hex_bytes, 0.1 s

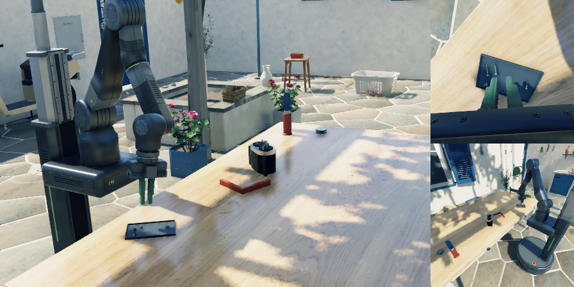R -240 597 1413, -11 99 -13, 90 15 42, 12. Base. Camera 1441, -1 29 96, 100 5 0

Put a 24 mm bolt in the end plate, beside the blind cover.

7AC75A8617B084F7F3E21800800800
